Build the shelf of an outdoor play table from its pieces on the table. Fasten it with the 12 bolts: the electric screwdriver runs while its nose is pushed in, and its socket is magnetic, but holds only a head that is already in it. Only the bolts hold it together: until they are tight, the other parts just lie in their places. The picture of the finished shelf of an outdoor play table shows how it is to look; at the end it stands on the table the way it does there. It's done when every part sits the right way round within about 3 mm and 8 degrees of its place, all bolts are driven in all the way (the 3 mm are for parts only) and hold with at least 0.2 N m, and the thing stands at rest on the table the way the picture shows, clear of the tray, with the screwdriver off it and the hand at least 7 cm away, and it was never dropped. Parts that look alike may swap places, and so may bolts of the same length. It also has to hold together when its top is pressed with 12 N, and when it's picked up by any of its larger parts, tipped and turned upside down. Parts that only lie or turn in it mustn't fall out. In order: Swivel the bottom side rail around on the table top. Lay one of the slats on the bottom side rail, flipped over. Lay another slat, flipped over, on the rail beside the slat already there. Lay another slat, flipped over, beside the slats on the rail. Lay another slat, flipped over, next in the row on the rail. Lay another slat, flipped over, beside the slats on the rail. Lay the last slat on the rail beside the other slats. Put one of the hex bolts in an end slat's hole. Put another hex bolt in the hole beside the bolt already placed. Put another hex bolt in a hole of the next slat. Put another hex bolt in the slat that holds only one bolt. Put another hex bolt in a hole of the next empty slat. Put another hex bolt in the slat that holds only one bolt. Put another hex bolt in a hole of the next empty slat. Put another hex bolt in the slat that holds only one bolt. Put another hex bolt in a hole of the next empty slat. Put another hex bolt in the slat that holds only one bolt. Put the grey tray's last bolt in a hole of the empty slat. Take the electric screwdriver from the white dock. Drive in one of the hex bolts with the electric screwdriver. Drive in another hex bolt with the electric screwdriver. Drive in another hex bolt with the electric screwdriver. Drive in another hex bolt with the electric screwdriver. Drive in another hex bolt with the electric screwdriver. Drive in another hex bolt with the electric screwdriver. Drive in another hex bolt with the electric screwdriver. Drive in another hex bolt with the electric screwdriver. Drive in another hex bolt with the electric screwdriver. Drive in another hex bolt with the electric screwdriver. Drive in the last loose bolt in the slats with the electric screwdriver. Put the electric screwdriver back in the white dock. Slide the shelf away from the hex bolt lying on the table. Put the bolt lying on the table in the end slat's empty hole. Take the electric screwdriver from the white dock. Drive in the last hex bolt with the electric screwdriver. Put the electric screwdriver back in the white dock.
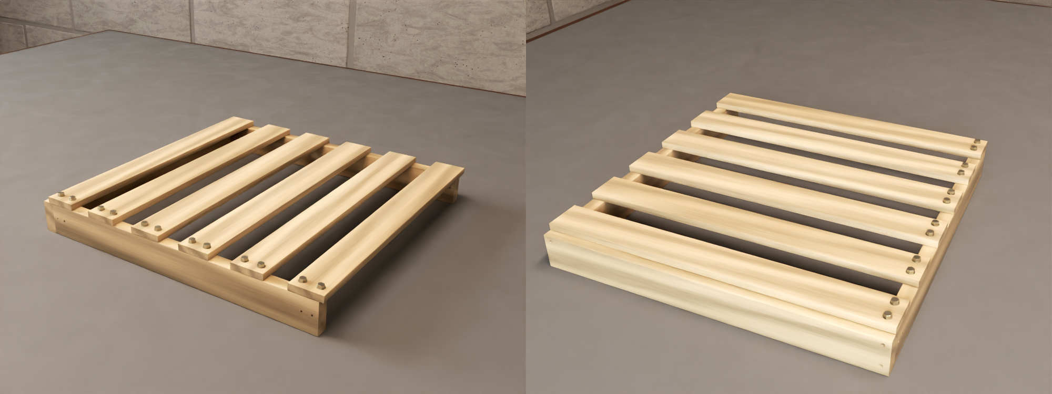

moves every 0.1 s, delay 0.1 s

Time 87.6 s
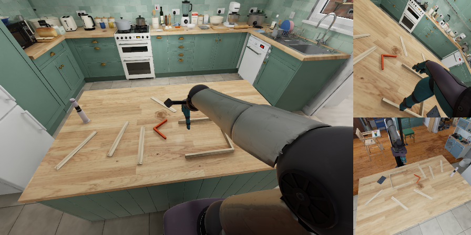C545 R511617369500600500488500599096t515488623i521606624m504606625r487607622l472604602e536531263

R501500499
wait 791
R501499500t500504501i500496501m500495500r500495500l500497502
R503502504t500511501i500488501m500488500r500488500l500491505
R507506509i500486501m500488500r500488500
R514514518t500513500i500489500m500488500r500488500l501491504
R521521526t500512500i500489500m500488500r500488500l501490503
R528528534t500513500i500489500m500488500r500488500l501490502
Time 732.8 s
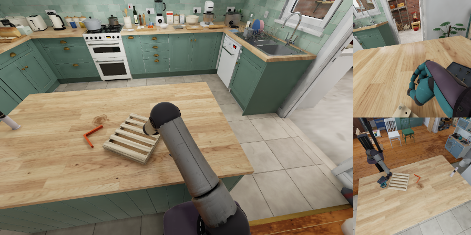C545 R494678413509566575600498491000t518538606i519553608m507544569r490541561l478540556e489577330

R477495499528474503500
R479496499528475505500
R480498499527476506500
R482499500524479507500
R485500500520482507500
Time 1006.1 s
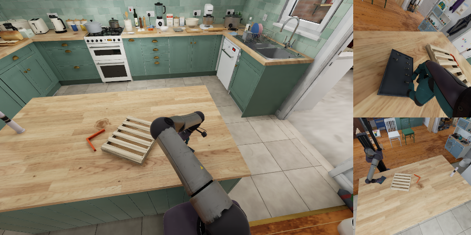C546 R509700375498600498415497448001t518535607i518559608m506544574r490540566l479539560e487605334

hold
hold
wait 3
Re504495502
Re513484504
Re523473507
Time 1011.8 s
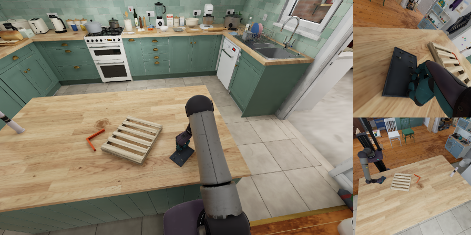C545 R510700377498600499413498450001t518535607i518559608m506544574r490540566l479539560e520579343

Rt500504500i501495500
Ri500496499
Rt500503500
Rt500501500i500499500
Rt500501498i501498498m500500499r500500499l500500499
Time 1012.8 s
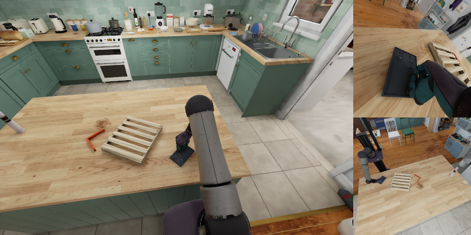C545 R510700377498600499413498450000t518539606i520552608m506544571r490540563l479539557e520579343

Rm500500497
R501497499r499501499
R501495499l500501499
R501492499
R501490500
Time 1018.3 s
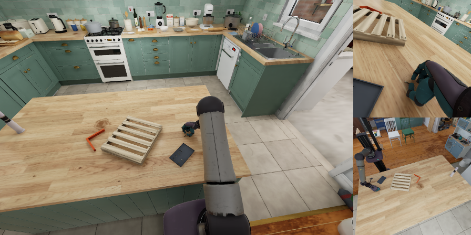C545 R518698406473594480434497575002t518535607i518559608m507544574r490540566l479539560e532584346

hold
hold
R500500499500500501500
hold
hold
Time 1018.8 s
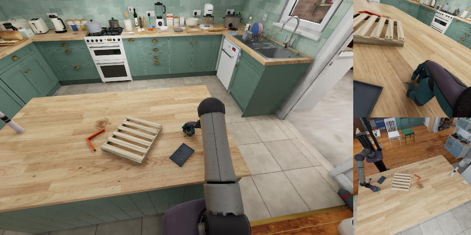C545 R518698406470593478435497576002t518535607i518559608m507544574r490540566l479539560e533585346

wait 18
R500499499
R499499498
R498499496
R495500494500499500500
R494500492
R493501491500498500500
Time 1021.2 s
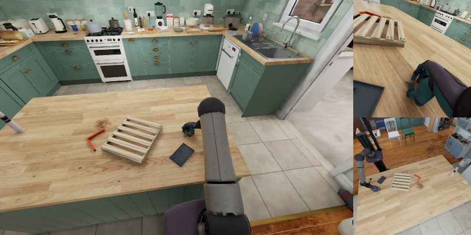C545 R517698405470593478434497575002t518535607i518559608m507544574r490540566l479539560e532584346

R494502492
R495503494
R497504496500499500500
R499504497
R500504498
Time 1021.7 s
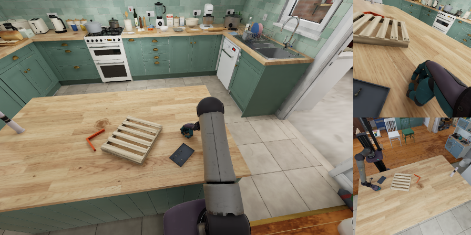C545 R514700402471593477433497574002t518535607i518559608m507544574r490540566l479539560e531584346

hold
R500501500
hold
R500500499
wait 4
Rt500504500i501495500
Ri500495500
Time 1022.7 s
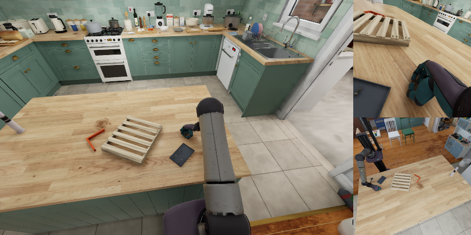C545 R514701402471593477433497574001t518535606i519558608m507544574r490540566l479539560e531585346

Ri500495500
Rt500502500i500495499
Rt500499499i500498499r500500499l500500499
Rm500500498r500500498l500501498
Ri500500499m500500497r500500497
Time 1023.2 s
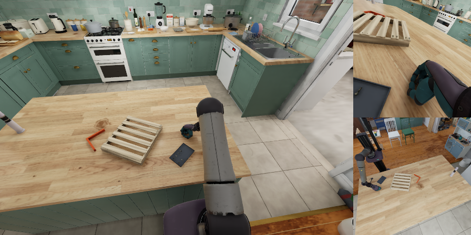C545 R514701402471593477433497574000t518537606i519554608m507544573r490540565l478539559e531585346

Rt500502499i500498499r500501498l501501498
Rt500502500r500501498
Rm500500499
Ri500499500l500500499
hold
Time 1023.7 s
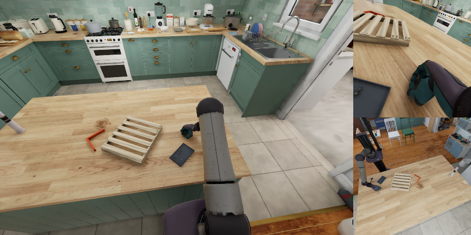C545 R514701402471593477433497574000t518537606i519553608m507544570r490541562l479540557e531585346

hold
hold
R501498500t500502499i500498499
R501496500m500500499
R501494499
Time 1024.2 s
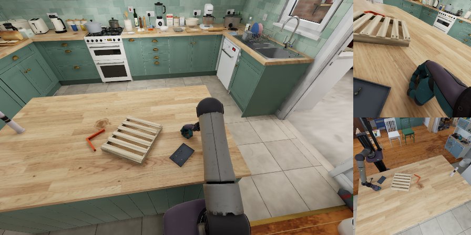C545 R514700402471593477433497574000t518538606i519553608m507544570r490541562l479540556e531585346

R500491499
R500490499
R500492499
hold
hold
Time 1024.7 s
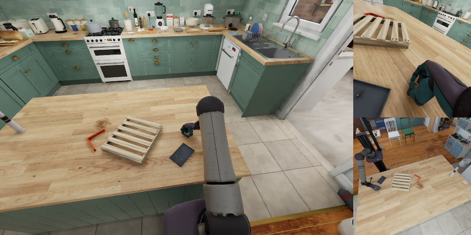C545 R514697402471593477433497574000t518538606i519553608m507544569r490541562l479540556e531582345

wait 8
R500498500
R499498500500501500500
R498497499500503500500
R494496498500507501500
R487493499499514502500
R480491499498521504500e497482492
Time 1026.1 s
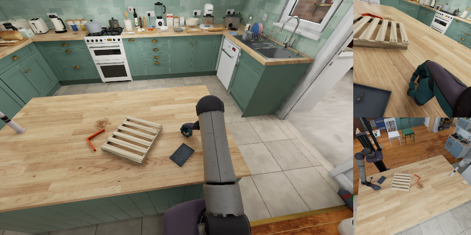C545 R512696402468592479439497579000t518538606i519553608m507544569r490541562l479540556e530580344

R473490499497528506500
R469490497496532509500
R467490496496534512500
R467491495497535514500t500501500
R468492495498534516500e483492493
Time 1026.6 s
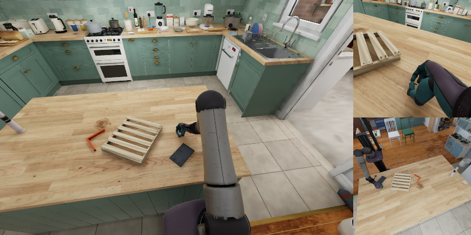C545 R498692402448585494483496598000t518538606i519553608m507544569r490541562l479540556e528572340

R469493495499533517500
R470493495501533518500
R471494495503533519500
R471495494506532520500
R472496493508531520500
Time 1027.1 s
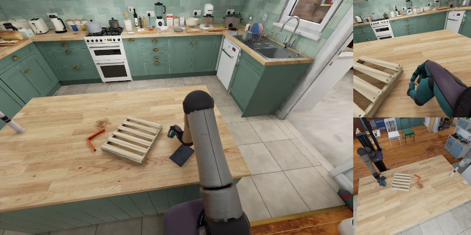C546 R483692398431567526533497594000t518538606i519553608m507544569r490541562l479540556e515576335

R472496492511531520500e457522498
R472497490512530520500
R471498488515530519500
R472498488516529518500
R473499488517527516500
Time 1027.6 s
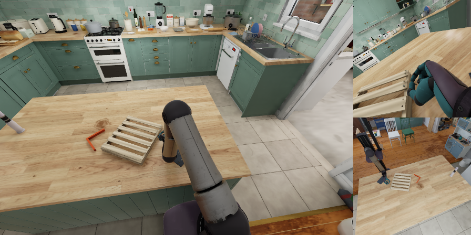C546 R470690396436538567572497570000t518538606i519553608m507544569r490541562l479540556e497588334

R476499490516524513500
R480500492514520510500
R486501494511515507500
R492502496507509505500
R496502498504504503500t500502499
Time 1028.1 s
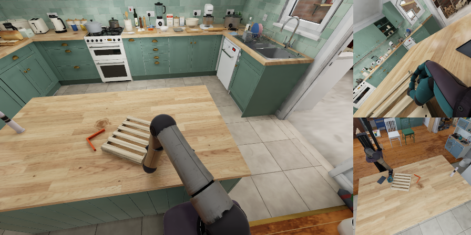C546 R462689393455514588589497546000t518538606i519553608m507544569r490541562l479540556e487602333

hold
hold
hold
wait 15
R500499500
R499499501
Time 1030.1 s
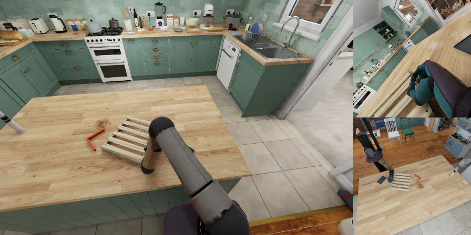C546 R462690393455512589589498545000t518538606i519553608m507544569r490541562l479540556e486604333

R498500501
R498501501
hold
R500500500
R500500500
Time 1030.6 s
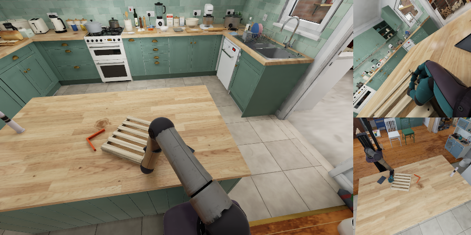C546 R461690394455512589589498545000t518538606i519553608m507544569r490541562l479540556e486604333

hold
hold
R501499499
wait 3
R501500500
R502501500
hold
R502501499t501501500
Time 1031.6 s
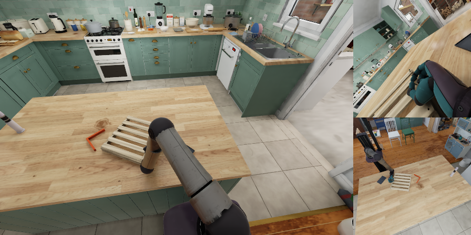C546 R461691394455512589589498545000t518538606i519553608m507544569r490541562l479540556e486605333

hold
R501500498
R502500498
hold
R502500498
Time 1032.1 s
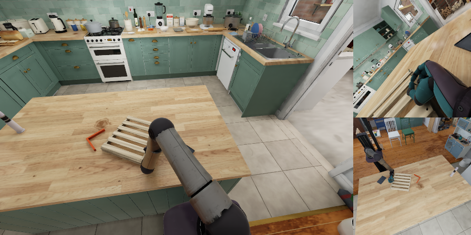C546 R461691394455512589589498545000t519538606i519553608m507544569r490541562l479540556e486605333

R502501498
Rt499501499
hold
Rt500501500i500499500
Rt500499500i500501500
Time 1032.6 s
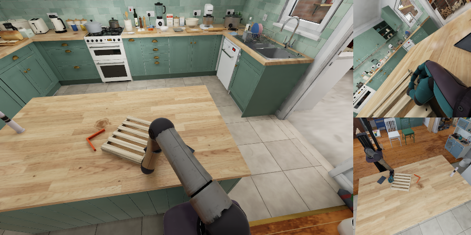C546 R461691394455512589589498545000t519538606i519553608m507544569r490541562l479540556e486605333

Rt500497500i500503500
R501500498t500495500i500504500
Rt499498500i499505500m500500501r500500501l500500501
Rm500500503r500499502l500499502
Rm500500504r500499503l500499503
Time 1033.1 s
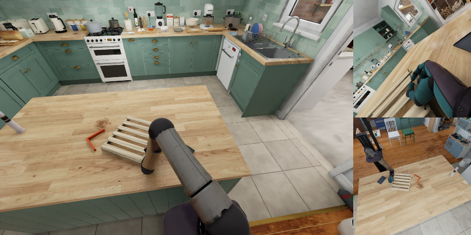C546 R462692394455512589589498545001t518534606i518558608m507544570r490541563l479540557e486605333

R501499499i500501500
Rm499500502r500500502
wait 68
Rt500498500i500502500
R502498498498501499500
R504497497496501498500
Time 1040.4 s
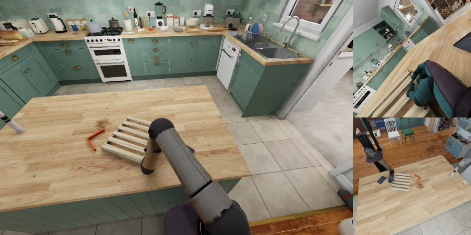C546 R462692394456512589589498545003t518534606i518560608m506544574r490540566l479539559e486606333

R509496494490502495500
R514495491483502492500
R519494487476504488500
R522495484471504486500
R525497481468505485500
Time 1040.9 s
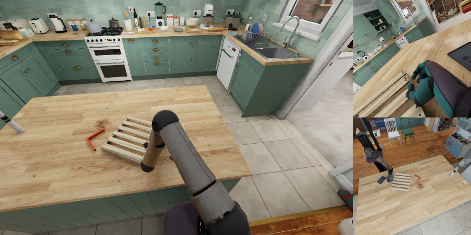C546 R468691389463542583591497541004t518533606i518561608m506544574r490540566l479539559e493591333

R526499481466505485500
R528500480466506486500
R529500480465506486500
R532501478465506487500
R535503477465506487500
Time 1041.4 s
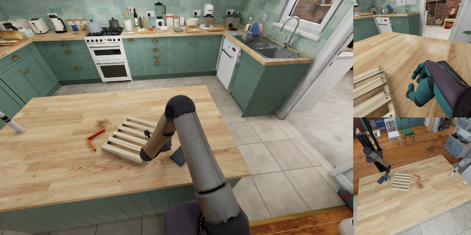C546 R479693380481581556593497535004t518533606i518561608m506544574r490540566l479539559e504578332

R538505475466507488500
R540507473468507489500
R540507474472507492500
R538508476478507493500
R530508480485505495500
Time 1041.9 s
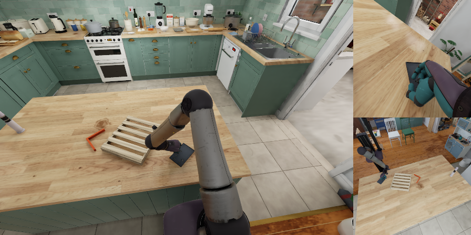C546 R498696366500599510596497526004t518533606i518561608m506544574r490540566l479539559e519574334

R523508484490504497500
R515506489
R509504494
R504502497499501500500
hold
